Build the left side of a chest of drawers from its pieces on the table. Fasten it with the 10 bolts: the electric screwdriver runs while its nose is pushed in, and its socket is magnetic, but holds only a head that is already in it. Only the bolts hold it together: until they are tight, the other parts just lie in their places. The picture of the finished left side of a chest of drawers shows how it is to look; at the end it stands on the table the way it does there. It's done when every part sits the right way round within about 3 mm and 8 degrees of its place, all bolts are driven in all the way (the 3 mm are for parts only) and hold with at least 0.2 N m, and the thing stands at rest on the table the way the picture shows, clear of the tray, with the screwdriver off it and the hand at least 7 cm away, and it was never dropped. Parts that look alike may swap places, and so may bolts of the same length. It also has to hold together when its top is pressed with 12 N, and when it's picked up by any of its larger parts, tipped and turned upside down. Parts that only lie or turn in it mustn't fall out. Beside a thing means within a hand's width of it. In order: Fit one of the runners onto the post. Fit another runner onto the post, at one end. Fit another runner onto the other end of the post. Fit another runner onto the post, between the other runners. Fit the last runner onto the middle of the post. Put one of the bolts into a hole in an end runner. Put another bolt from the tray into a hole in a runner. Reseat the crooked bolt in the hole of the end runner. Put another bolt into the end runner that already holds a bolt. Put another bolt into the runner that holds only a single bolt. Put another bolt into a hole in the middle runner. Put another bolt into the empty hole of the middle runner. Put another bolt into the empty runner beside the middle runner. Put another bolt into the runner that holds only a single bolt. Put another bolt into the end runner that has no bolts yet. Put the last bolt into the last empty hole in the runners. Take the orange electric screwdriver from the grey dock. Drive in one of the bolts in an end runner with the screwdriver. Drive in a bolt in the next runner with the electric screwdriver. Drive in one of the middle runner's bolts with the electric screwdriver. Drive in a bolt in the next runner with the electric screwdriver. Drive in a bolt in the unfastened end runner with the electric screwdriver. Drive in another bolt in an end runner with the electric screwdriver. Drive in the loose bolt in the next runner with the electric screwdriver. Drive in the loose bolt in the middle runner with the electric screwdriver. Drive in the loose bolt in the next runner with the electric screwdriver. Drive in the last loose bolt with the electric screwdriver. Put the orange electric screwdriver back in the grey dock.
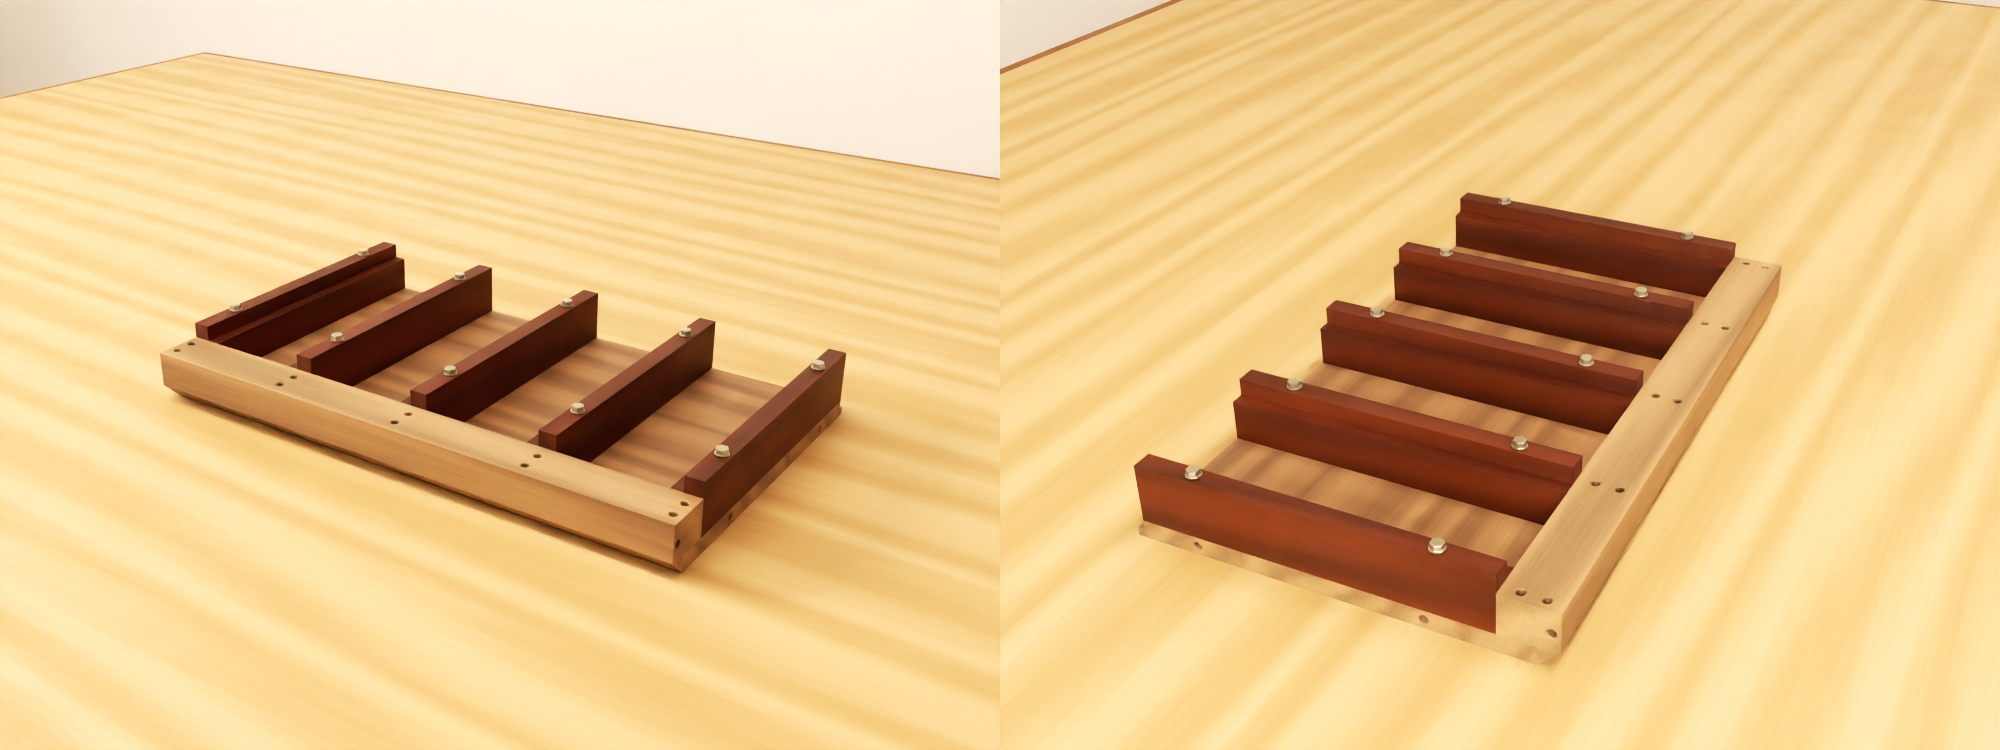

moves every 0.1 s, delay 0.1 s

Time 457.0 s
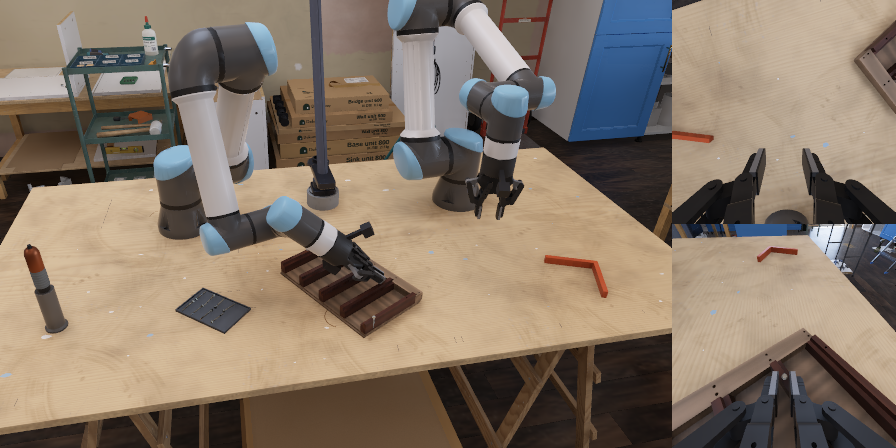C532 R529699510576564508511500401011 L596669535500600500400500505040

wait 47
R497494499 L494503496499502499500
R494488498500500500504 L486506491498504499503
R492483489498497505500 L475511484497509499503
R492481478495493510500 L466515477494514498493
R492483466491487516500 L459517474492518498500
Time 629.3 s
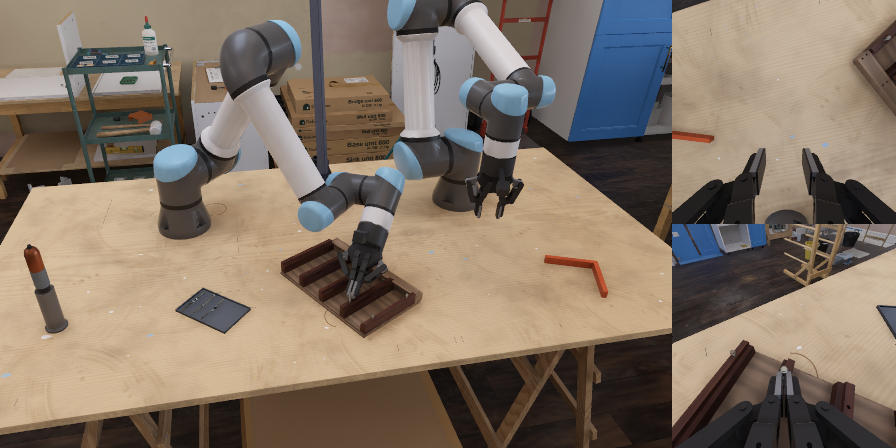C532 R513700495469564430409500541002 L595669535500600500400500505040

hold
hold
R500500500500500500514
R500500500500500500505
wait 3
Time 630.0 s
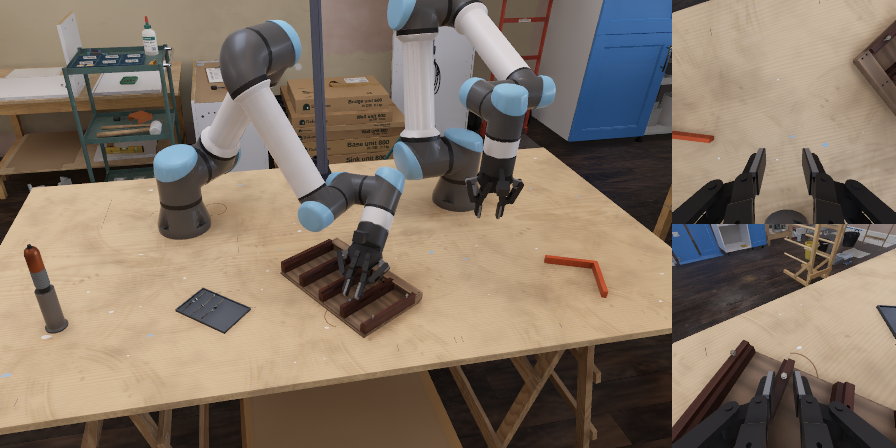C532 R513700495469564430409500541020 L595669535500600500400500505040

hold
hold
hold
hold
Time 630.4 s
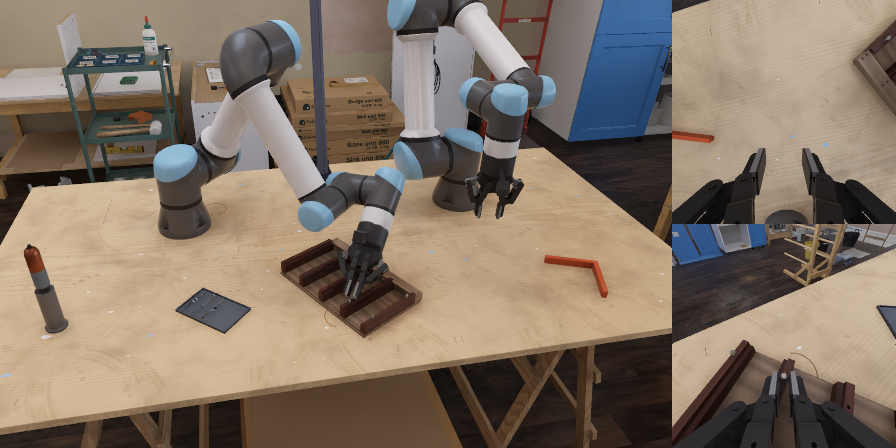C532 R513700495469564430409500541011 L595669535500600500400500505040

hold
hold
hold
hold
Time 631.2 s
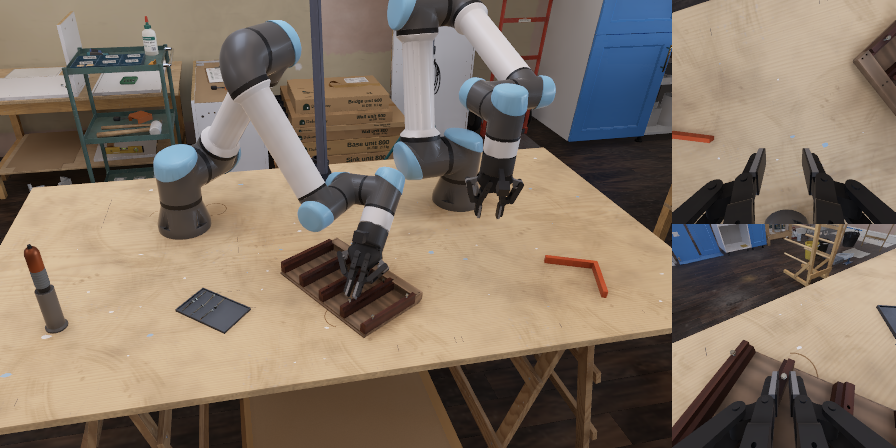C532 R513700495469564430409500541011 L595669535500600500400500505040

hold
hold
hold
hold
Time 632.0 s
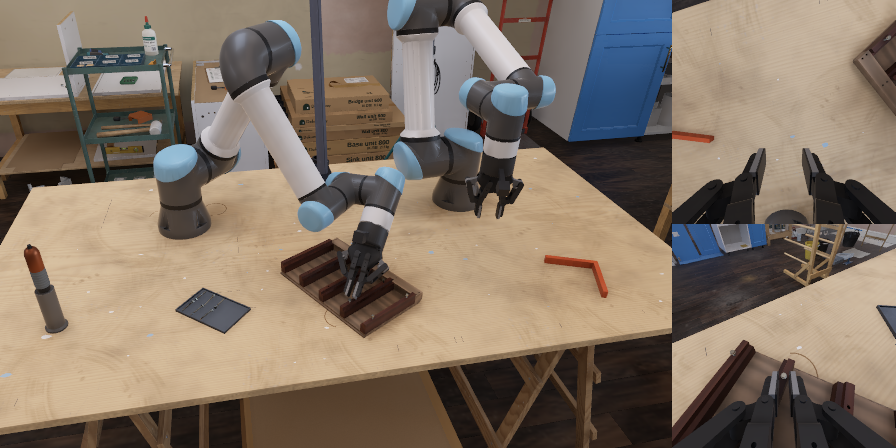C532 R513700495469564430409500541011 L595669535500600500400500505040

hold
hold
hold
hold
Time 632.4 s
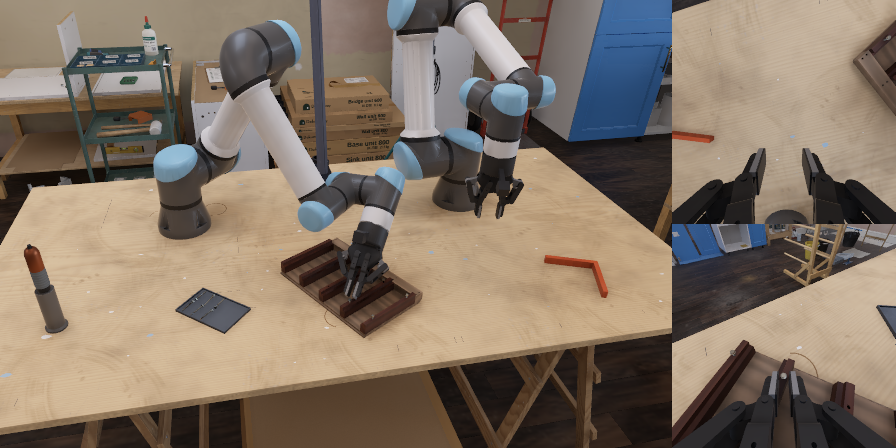C532 R513700495469564430409500541011 L595669535500600500400500505040

hold
hold
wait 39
R500496502
R501487505
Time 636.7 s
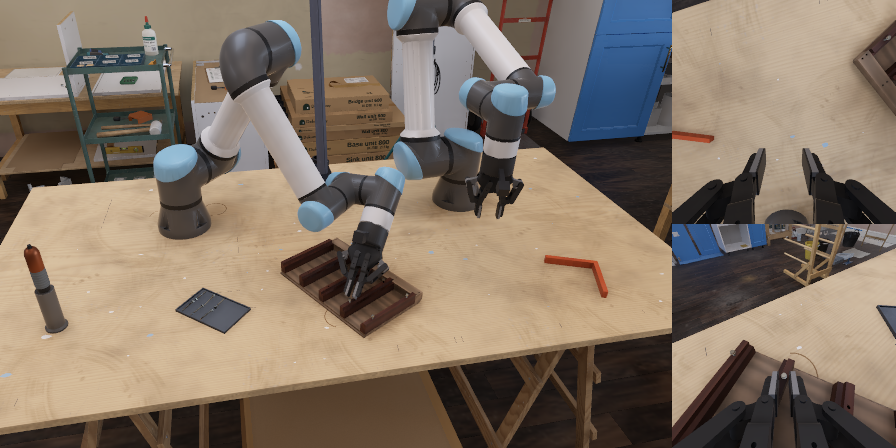C532 R513700495469564430409500541011 L595669535500600500400500505040

R497479507502504499500
R485474509505514497500
R472476507509524494500
R462482503512533490500
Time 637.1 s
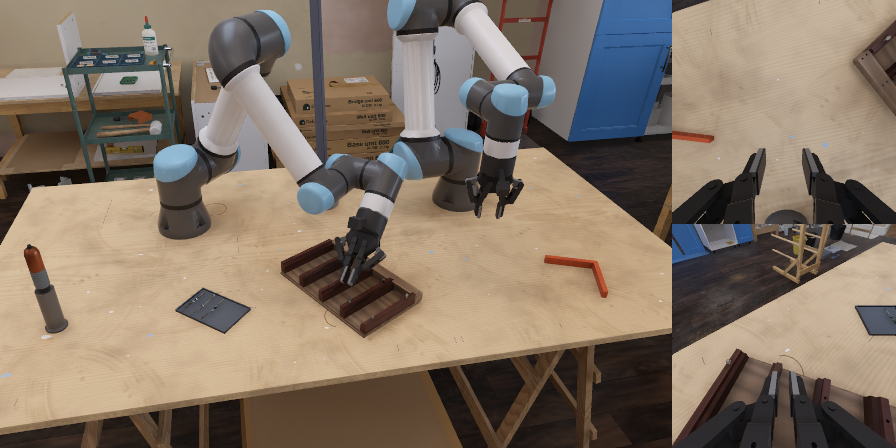C532 R509691498462568437415501552011 L595669535500600500400500505040

R458490500514539488500
R460495499513541486500
R464497499510541484500
R465498497508542483500
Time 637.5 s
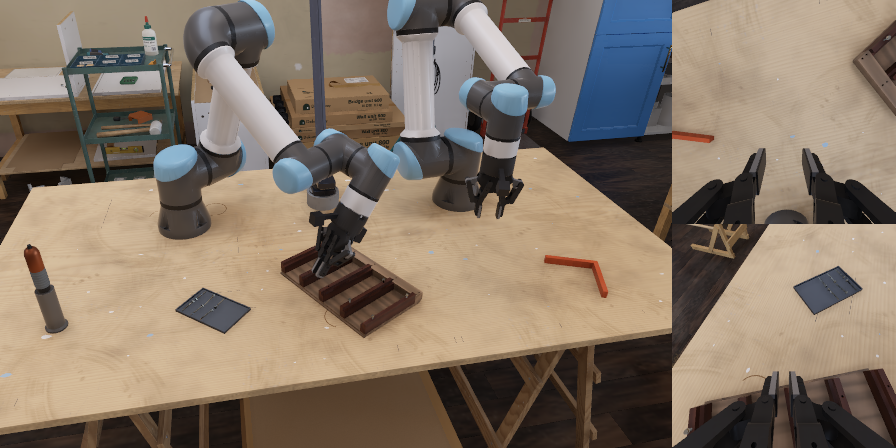C532 R492687499453585475455502589011 L595669535500600499400500505040

R468500497506541482500
R470501497502540482500
R471501497499541482500
R472502497497540482500
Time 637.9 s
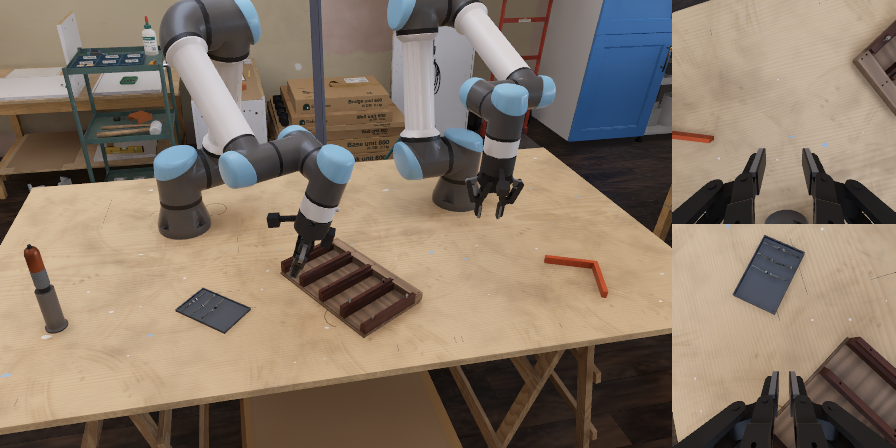C532 R479687498472596503514501599011 L595669535499600499400500505040

R471502497494540483500
R472503496491539485500
R471503495488540486500
R470504494486539488500
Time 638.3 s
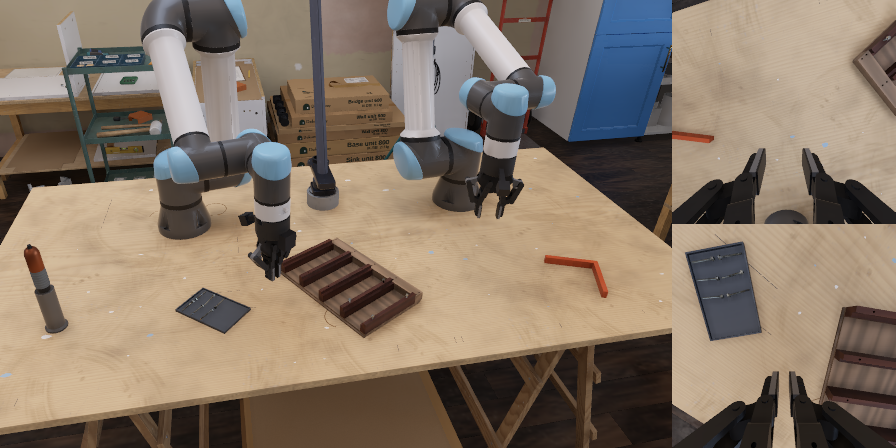C532 R466688496499600501569500573011 L595669535499600500400499505040

R470505494484539490500
R468505494483540493500
R467506495482540496500
R465508495481539499500
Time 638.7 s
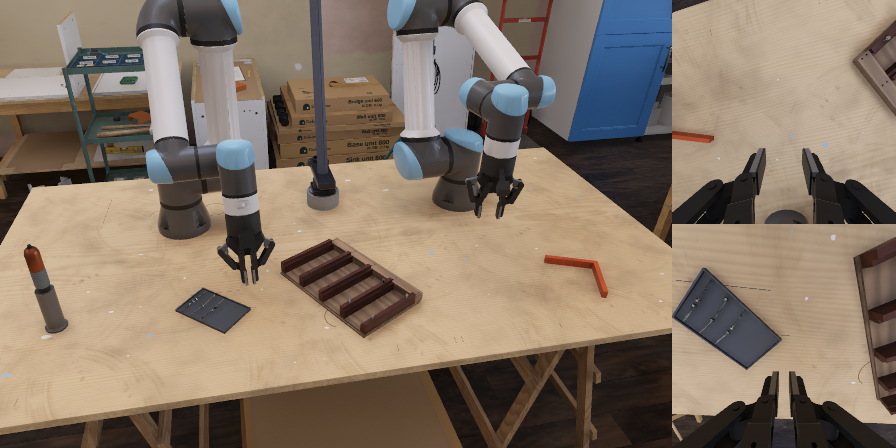C532 R453690493506597476598500522011 L595669535499600500400499505040

R462511495481539501503
R460516494482540504500
R463521494483537506500
R470526495486531507496
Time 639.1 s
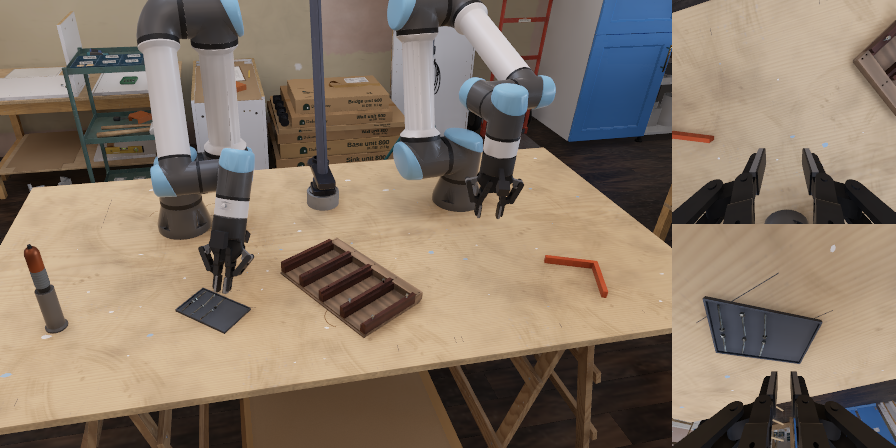C532 R437695491484587454594499465014 L595669535500600499400500505040

R480525497491521506500
R491520498496510504500
R499512499
R500506500 L500500500
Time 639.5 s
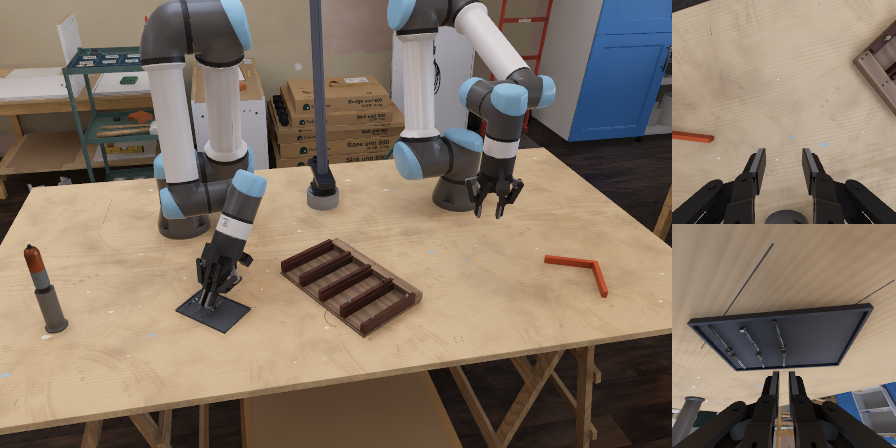C532 R430704490467581451582499442010 L595669535500600499400500505040

hold
R500500500500500501500
hold
hold
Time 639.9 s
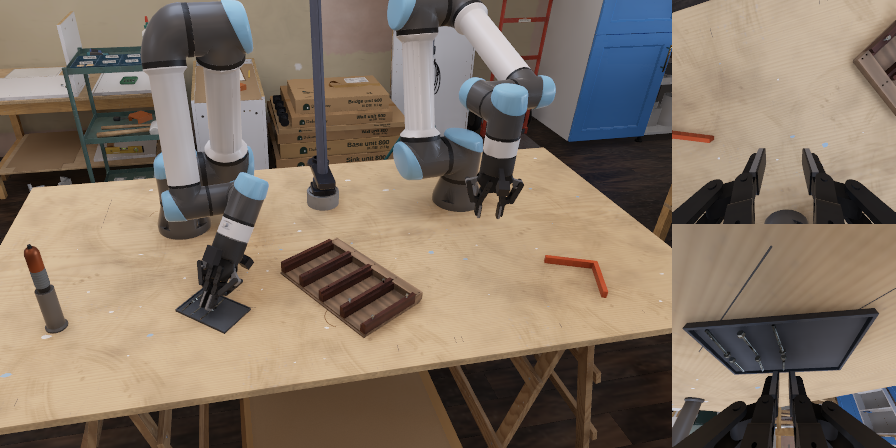C532 R430705490466580451582500442010 L595669535500600500400500505040

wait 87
R500504500
R500508500
R499508500
R499506500
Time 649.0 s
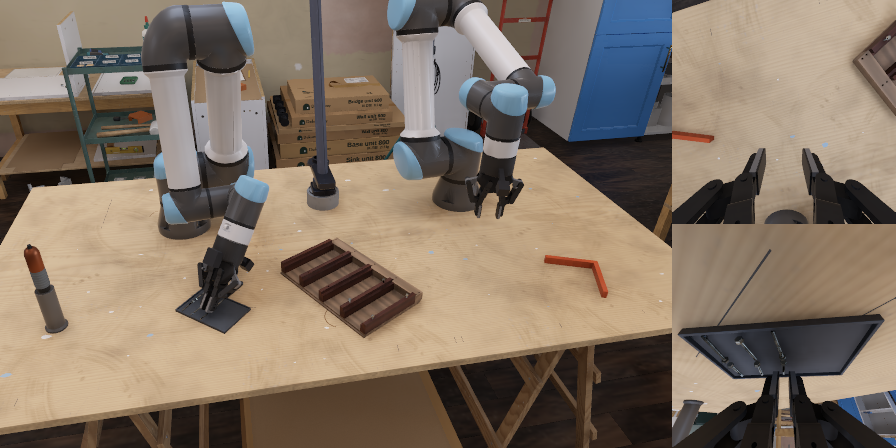C532 R430707490466580451582500442010 L595669535500600500400500505040

R500504500
R500503500500500500490
R500502500
hold
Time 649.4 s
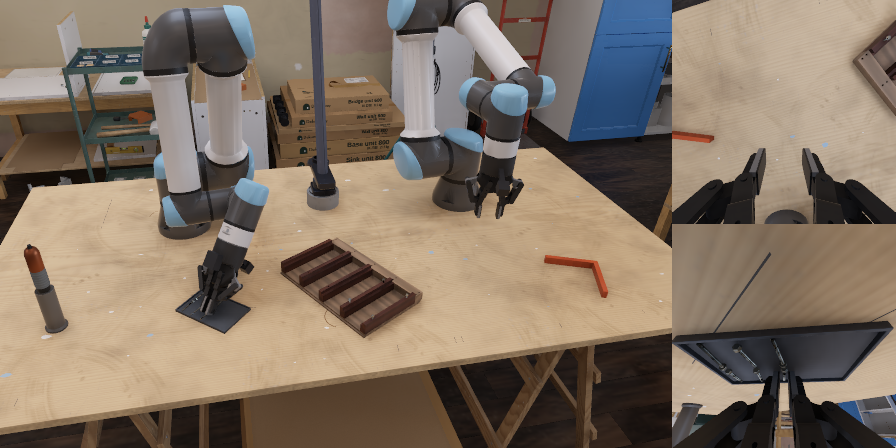C532 R430709490466580451582500442002 L595669535500600500400500505040

hold
hold
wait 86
R501495500
R501487501
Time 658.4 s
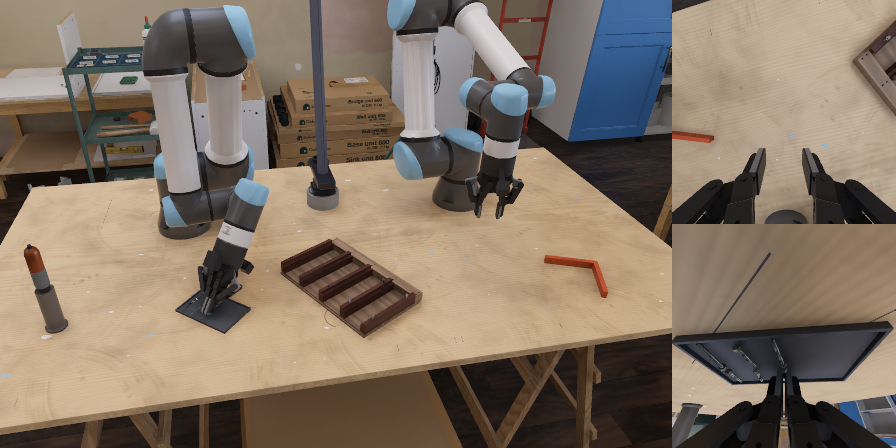C532 R430709490466580451582500442002 L595669535500600500400500505040

R506478501504502497500
R513473503509504493500
R523472505514507489500
R533474507518509485500
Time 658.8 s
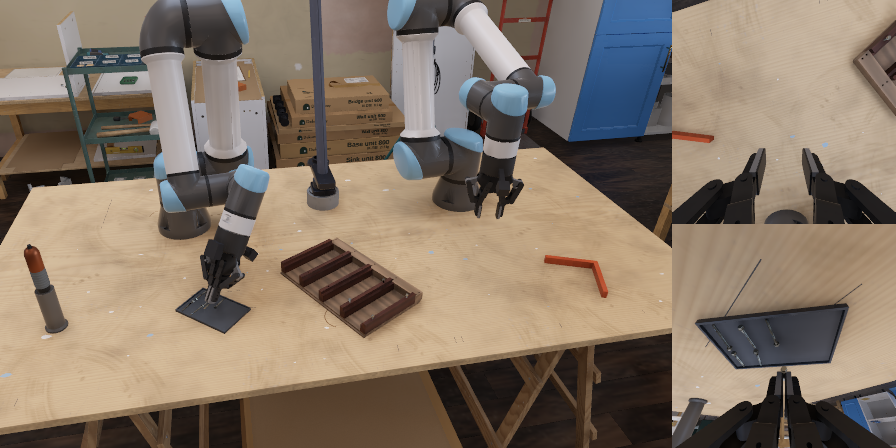C532 R434699491469586459579499439002 L595669535500600500400500505040

R541478510522512481500
R548480512525514476500
R552482513526515471500
R553483513525516468500
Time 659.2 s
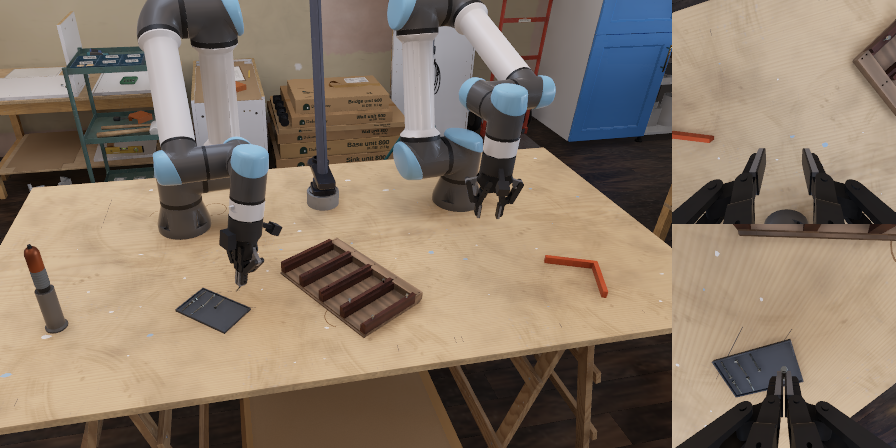C532 R452690495492599492567500425002 L595669535500600500400500505040

R556486513524516466500
R557490512522516466500
R557495511519515467500
R557498509515514468500
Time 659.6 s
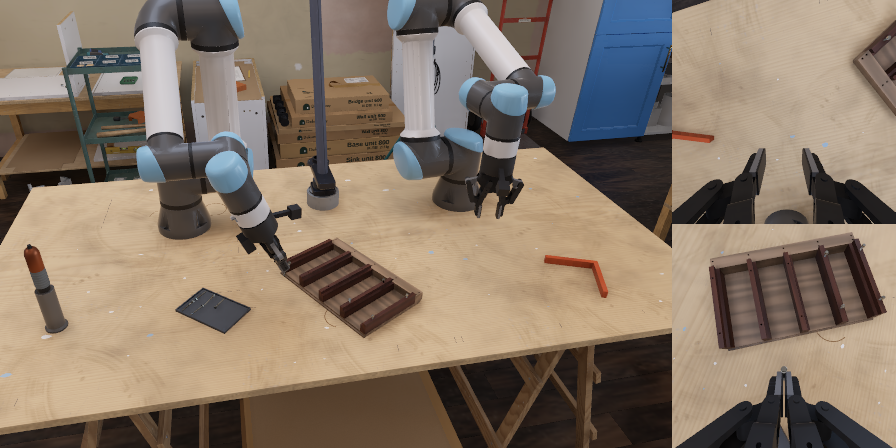C532 R476685501539590521547500412002 L595669535500600500400500505040

R548508507511512472500
R536519506508510478500
R521524505505506485500
R509522503
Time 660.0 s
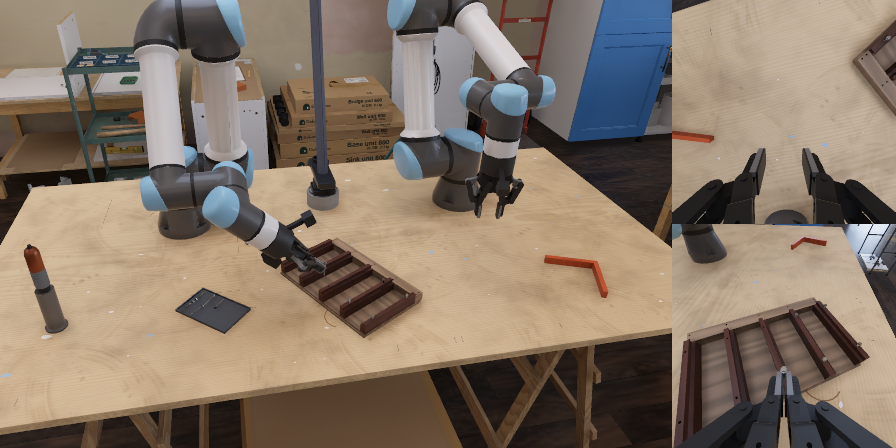C532 R495690504570567525532501405002 L595669535500600499400500505040

R502516501
R500510500
R500505500
hold
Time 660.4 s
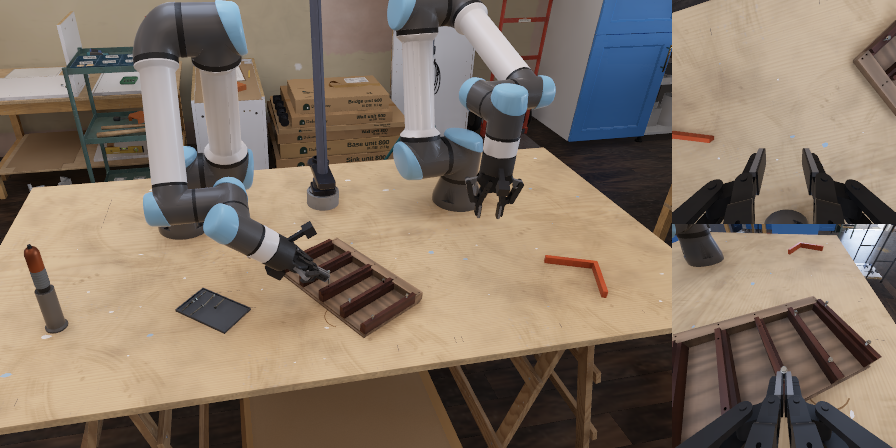C532 R496695504573564524531500405002 L595669535500600500400500505040

R500501500
hold
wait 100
R500502501
R499503501
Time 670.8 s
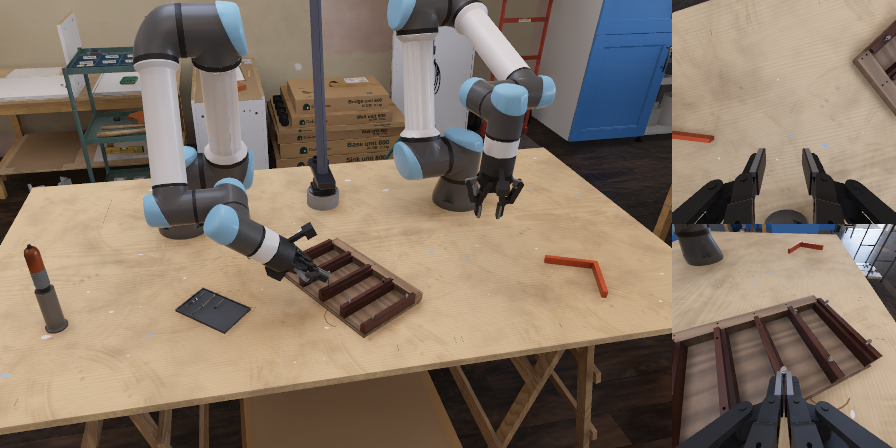C532 R496696504573564524531500405002 L595669535500600500400500505040

R499504501
R500503500
R500502500
R500501500
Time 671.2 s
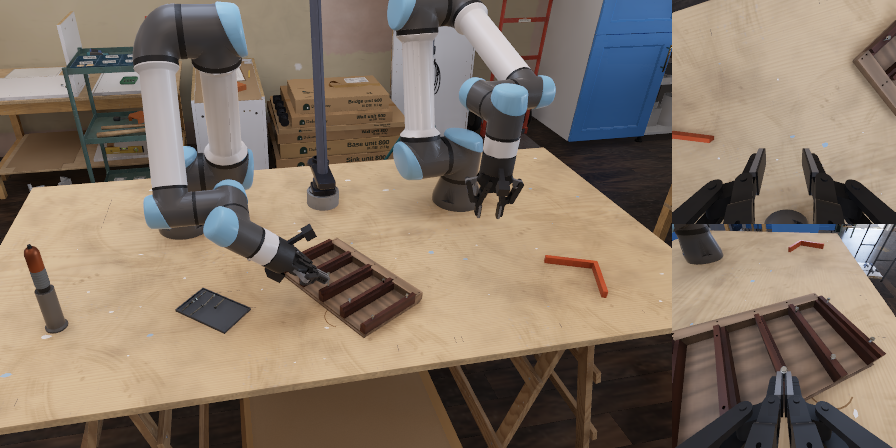C532 R496697505573564524531500405002 L595669535500600500400500505040

R500502500
R500502500
R500502500
R500503500
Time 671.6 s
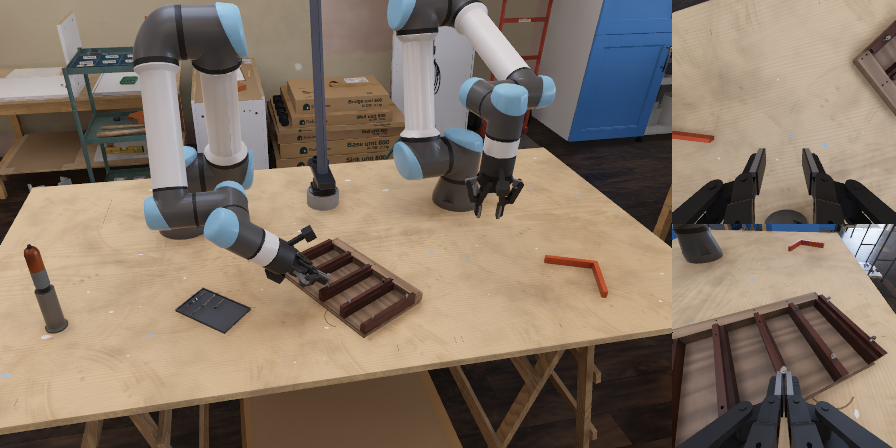C532 R496698505573564524531500405002 L595669535500600500400500505040

R500504500
R500504500
hold
hold
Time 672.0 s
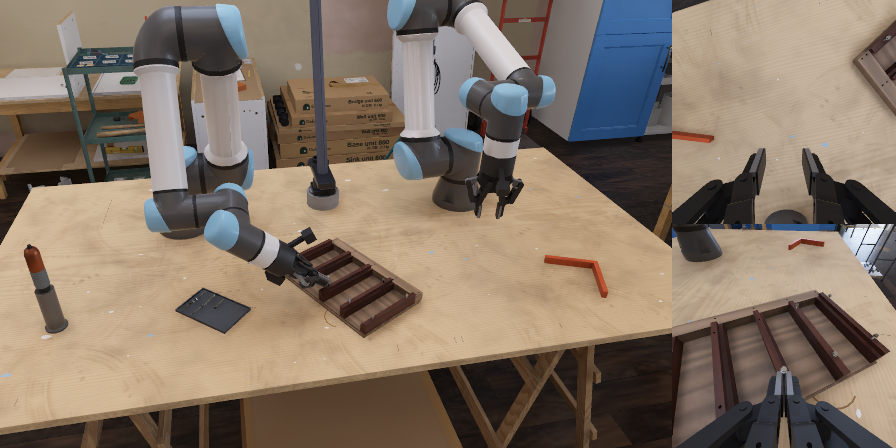C532 R496699505573564524531500405002 L595669535500600500400500505040

hold
hold
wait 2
R500500500500500500514
R500500500500500500505
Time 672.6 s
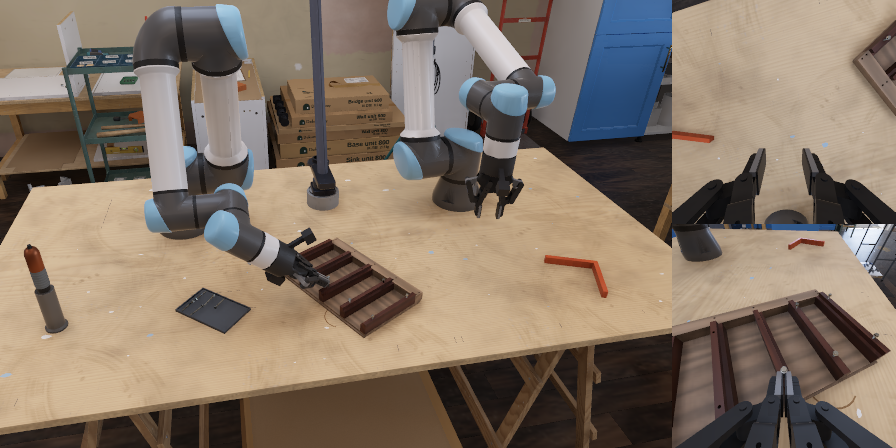C532 R496699505573564524531500405005 L595669535500600500400500505040

hold
hold
hold
hold
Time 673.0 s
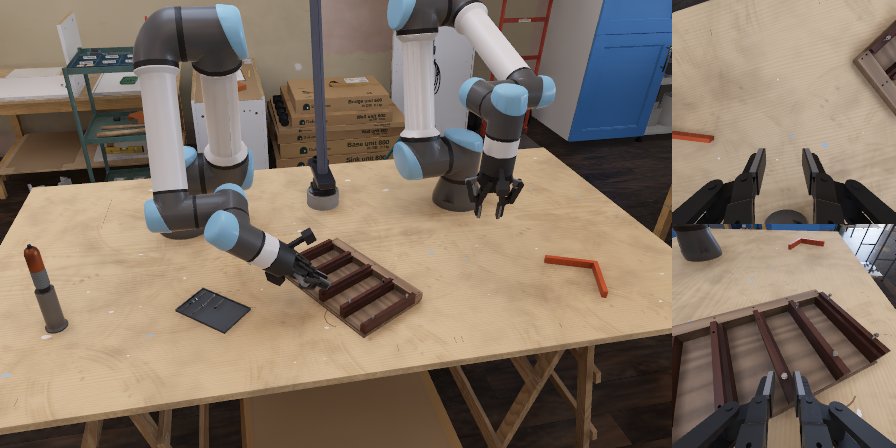C532 R496700505573564524531500405019 L595669535500600500400500505040

hold
hold
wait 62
R498495499
R494487498
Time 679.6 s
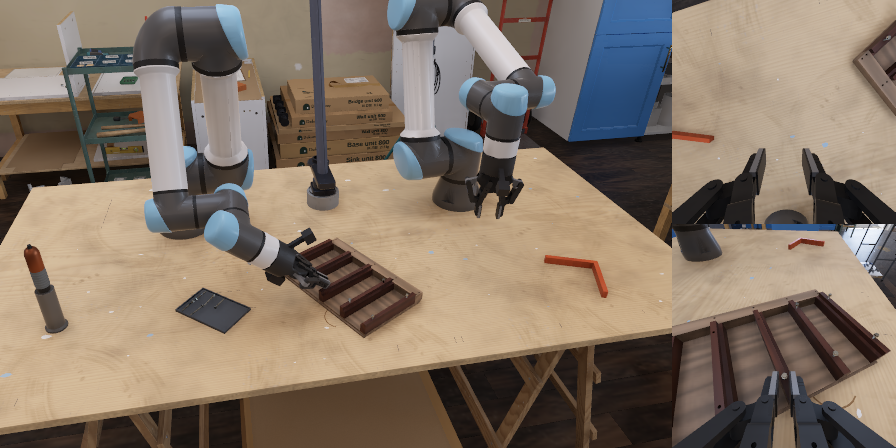C532 R496700505573564524531500405011 L595669535500600500400500505040

R488483497499496502500
R482483497498488504500
R477486497496478508500
R474490498494468511500
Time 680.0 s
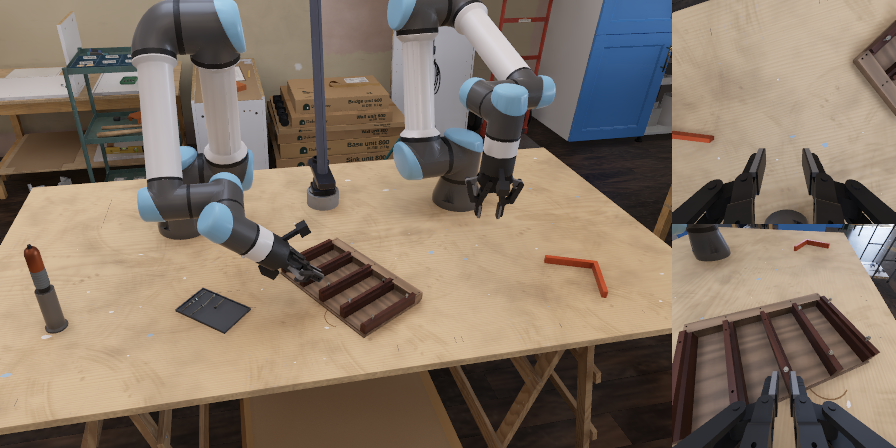C532 R491693504569566528538499408011 L595669535500600500400500505040

R474493498492461512500
R474496497490458512500
R475498496488457511500
R478500496487459509500
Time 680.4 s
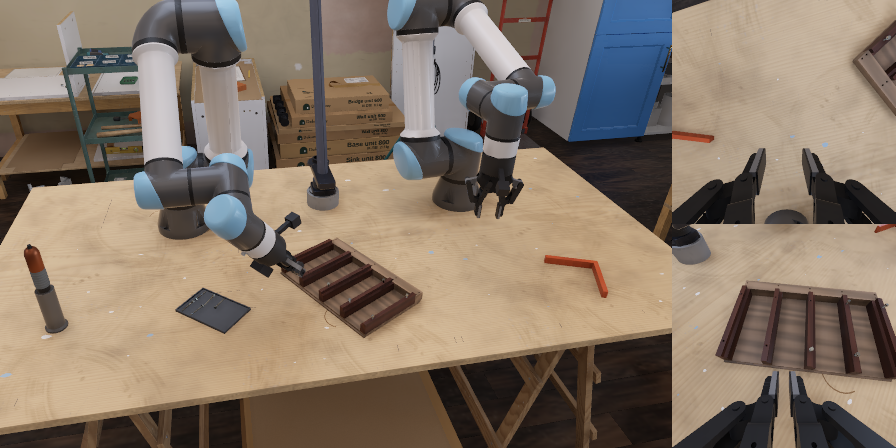C532 R480690503538580547580498439011 L595669535500600500400500505040

R479501496485458506500
R480501496484458504500
R481501496484459502500
R481502496484459500500
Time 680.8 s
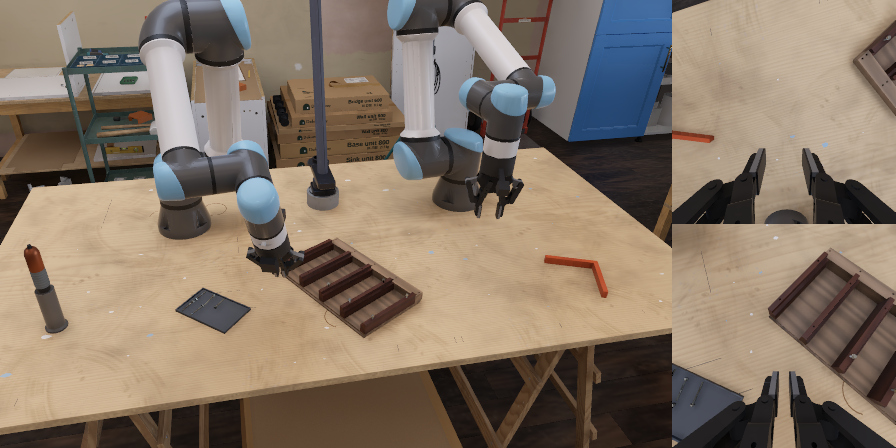C532 R471690501503591540600498496011 L595669535500600500400500505040

R482502496485458497500
R483502496486459494500
R483502496486459492500
R484503496487460490500
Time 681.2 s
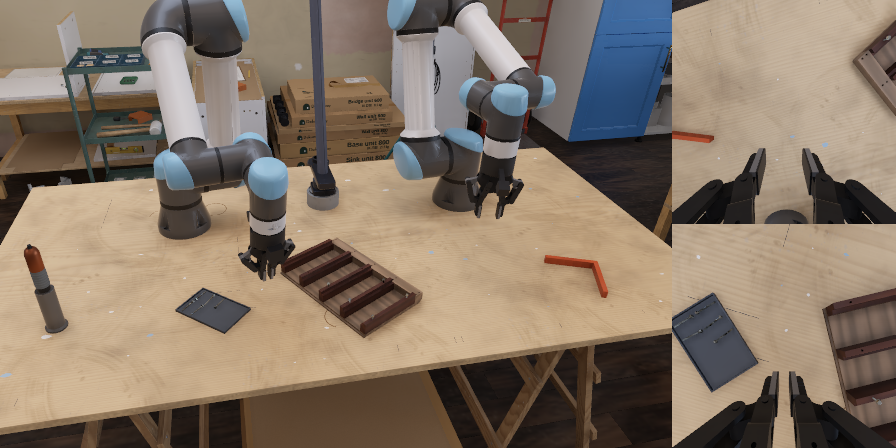C532 R463691499491598517584498554011 L595669535500600500400500505040

R483503496489460489503
R483502497491460487500
R483502498494459486495
R484503498496459485500
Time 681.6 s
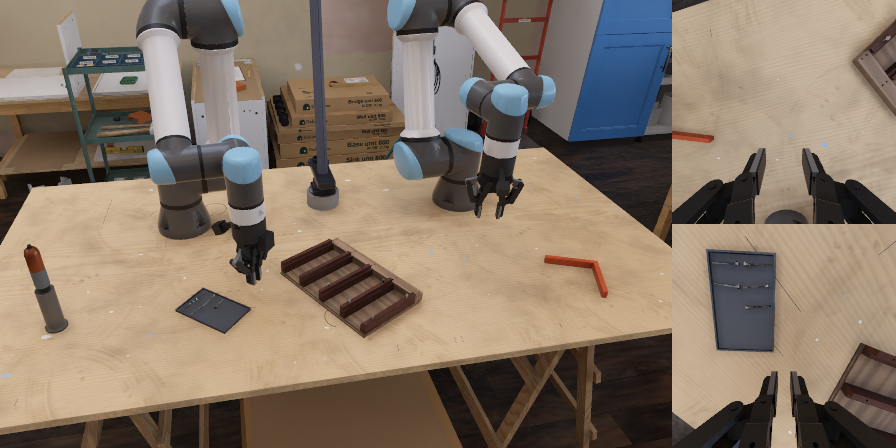C532 R456692497504600500539499592014 L595669535499600500400500505040

R484504498498460485500
R483504499501460485500
R482505500504460485500
R480506500506459485500
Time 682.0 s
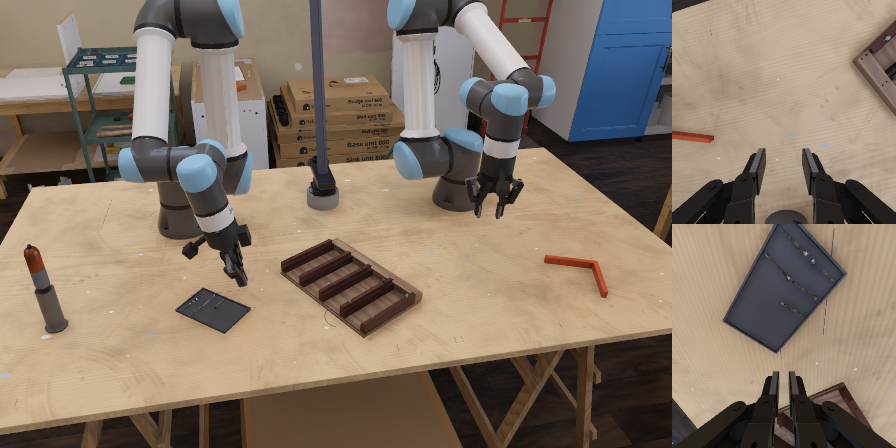C532 R449693497526596506479499598010 L595669535500600499400500505040

R480507499508460487500
R478510499510459488500
R479514499511462490500
R481518500511466493500
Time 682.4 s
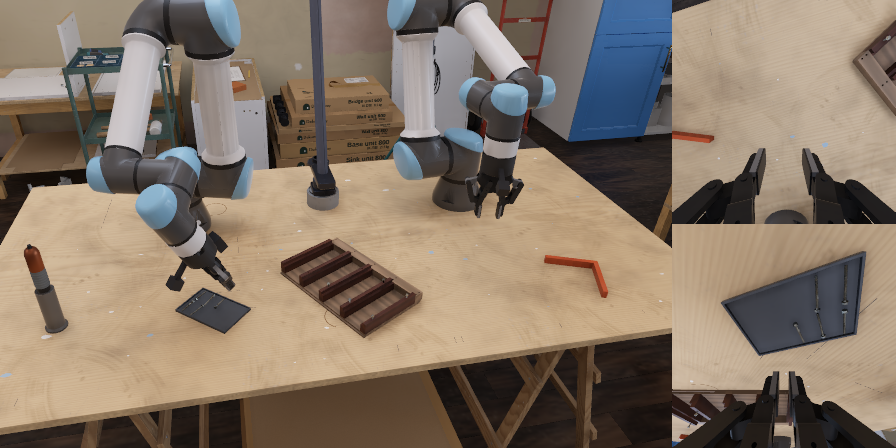C532 R440696497533588535427500568010 L595669535500600499400500505040

R485520500509475496500
R493516500505488499500
R498511500
hold
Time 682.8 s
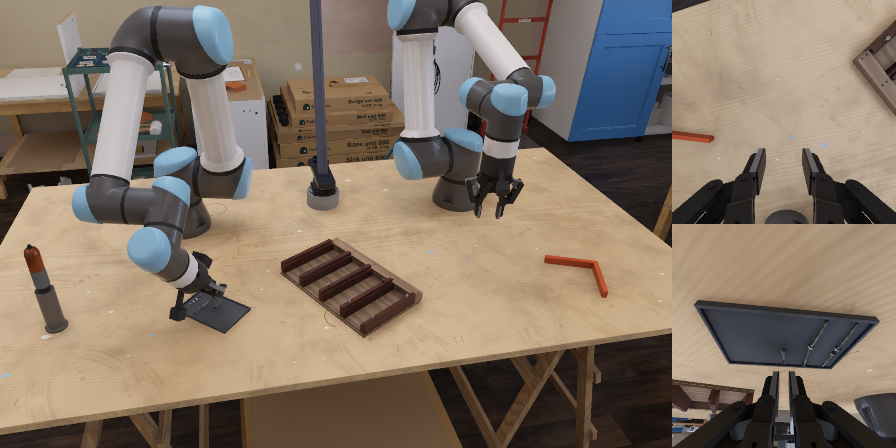C532 R434704497524580555408500539010 L595669535500600500400500505040

hold
hold
R500500500
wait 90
R500504500
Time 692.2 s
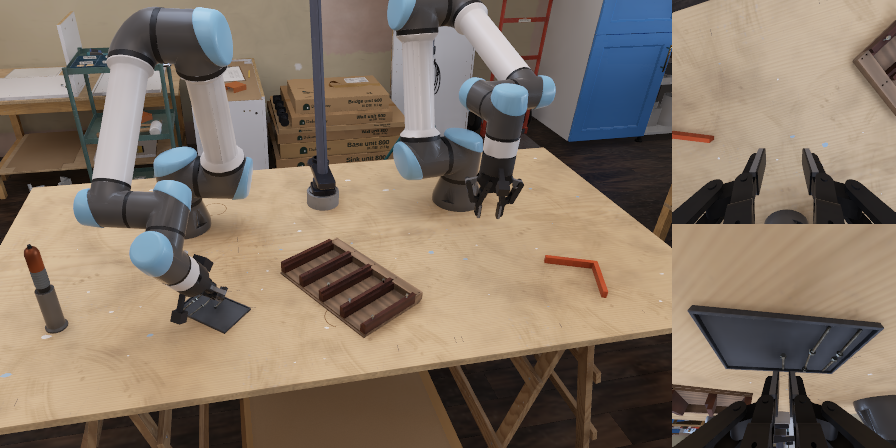C532 R434705497523580555408500539010 L595669535500600500400500505040

R500508500
R501509500
R501506500
R500504500
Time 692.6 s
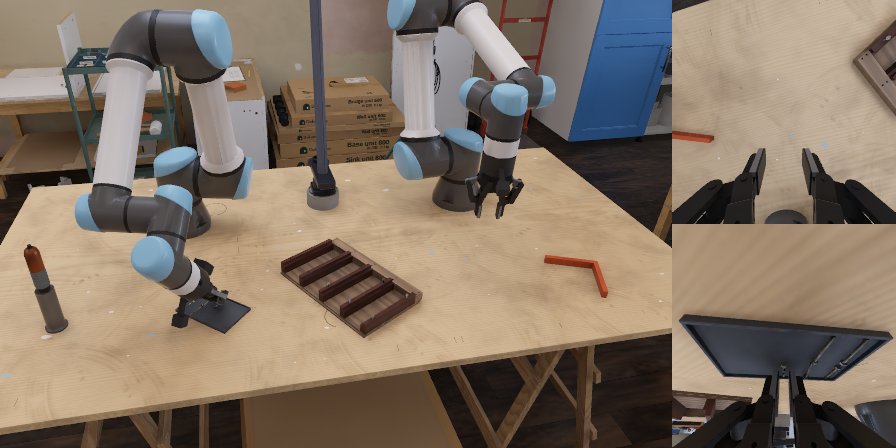C532 R434708496523580555408500539010 L595669535500600500400500505040

R500503500499500500490
hold
R500501500500500500500
hold
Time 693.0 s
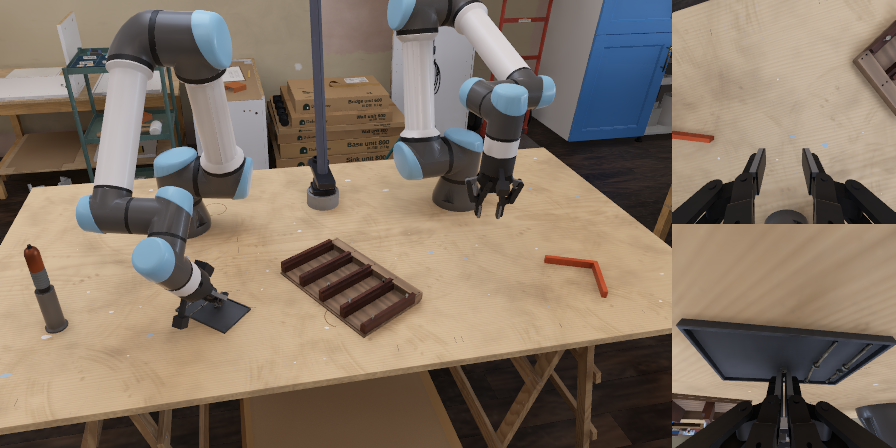C532 R434709496523580555408500539002 L595669535500600500400500505040

hold
R500500500
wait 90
R500497500
R500489501
R505479502498499501500
